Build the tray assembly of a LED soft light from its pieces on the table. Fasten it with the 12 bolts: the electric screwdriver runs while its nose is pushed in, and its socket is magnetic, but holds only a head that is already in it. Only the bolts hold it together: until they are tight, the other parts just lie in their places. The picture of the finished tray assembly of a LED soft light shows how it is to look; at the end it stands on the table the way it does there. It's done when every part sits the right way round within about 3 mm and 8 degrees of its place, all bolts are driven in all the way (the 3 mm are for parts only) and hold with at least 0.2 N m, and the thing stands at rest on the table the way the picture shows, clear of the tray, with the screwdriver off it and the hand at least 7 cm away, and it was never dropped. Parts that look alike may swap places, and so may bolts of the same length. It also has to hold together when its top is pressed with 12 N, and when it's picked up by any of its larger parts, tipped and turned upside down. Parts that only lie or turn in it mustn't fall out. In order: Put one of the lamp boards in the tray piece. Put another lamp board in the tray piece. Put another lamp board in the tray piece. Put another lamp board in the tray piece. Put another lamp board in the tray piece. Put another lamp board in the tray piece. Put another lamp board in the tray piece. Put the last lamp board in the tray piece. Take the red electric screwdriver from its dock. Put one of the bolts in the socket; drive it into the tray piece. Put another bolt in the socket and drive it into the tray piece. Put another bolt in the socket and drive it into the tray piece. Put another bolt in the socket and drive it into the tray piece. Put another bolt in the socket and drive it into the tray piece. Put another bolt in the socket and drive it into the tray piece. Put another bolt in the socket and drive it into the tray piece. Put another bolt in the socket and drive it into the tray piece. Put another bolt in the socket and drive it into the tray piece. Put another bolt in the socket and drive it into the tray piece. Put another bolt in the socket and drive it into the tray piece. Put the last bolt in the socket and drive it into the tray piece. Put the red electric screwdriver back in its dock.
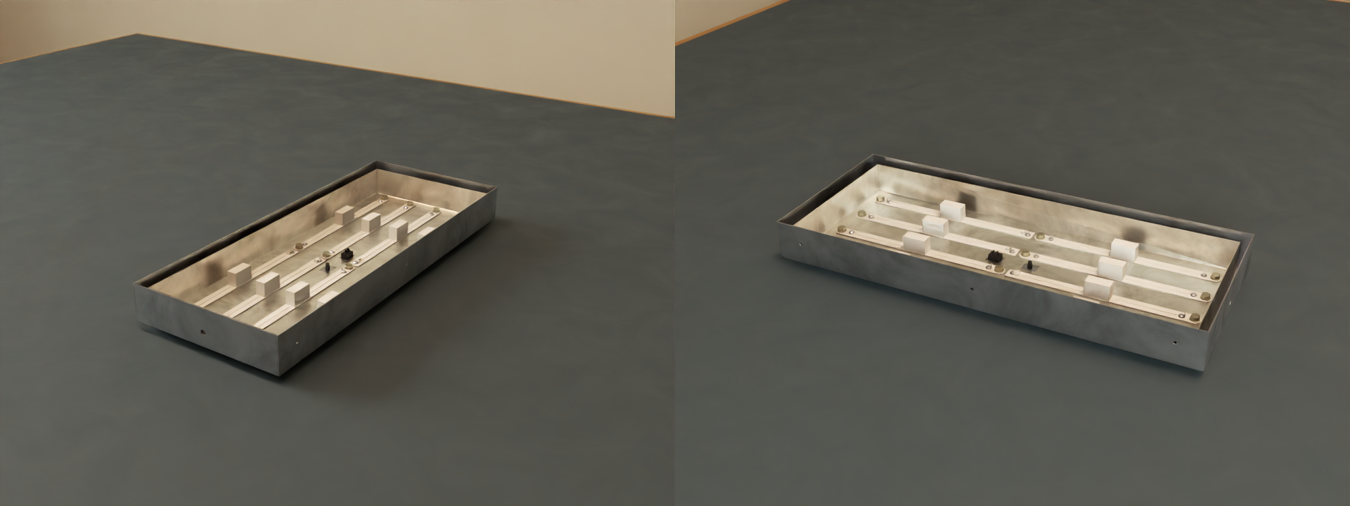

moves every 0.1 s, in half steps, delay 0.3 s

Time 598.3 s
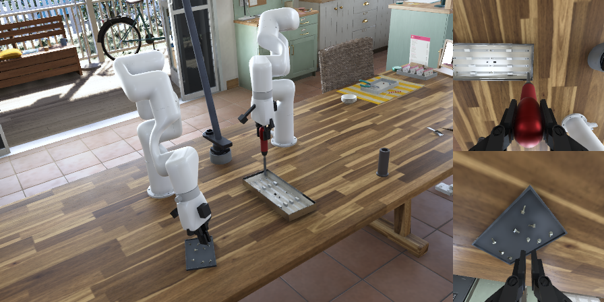C527 R466717520521597485558500581008e427590599 L525676624499600500450499587034e550588725

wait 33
R500506500502502501500 L503498499
R503514499502502504500
R504522498504504505500
R505524496506504506500 L500500500
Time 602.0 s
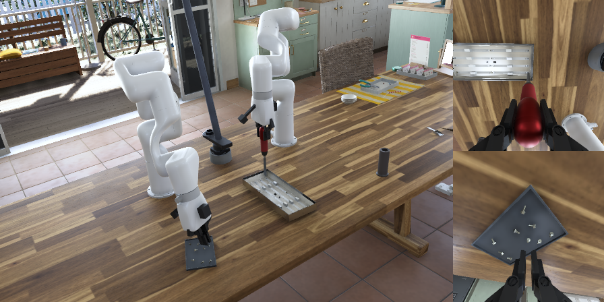C527 R466717520520597485558500581008e427590599 L525676624499600500450499587034e550588725

R502520497 L500502500
R503514499 L500504500
R503508499 L500504500
R501506498 L500504500
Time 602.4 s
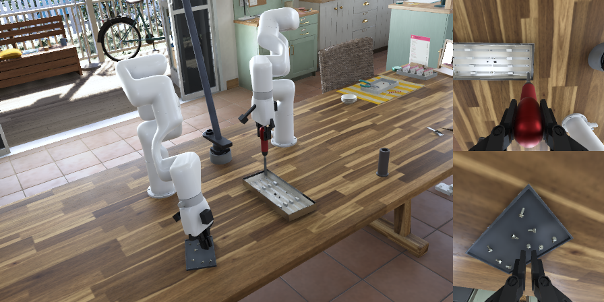C527 R467722520517598488560500580008e429592594 L526676624499600500450499587034e550588725

L500504500
R500502500 L500504500
L502504501
L502506501
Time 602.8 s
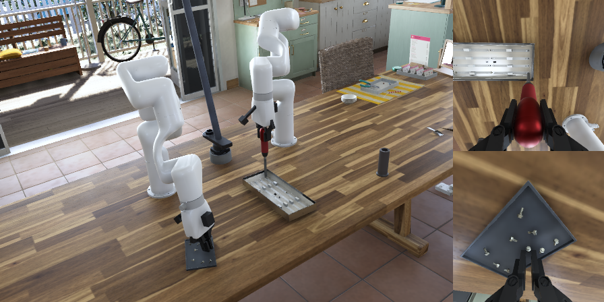C527 R467723519517598488560500580008e430593593 L526677624499600500450499587034e550588724

hold
hold
hold
hold
hold
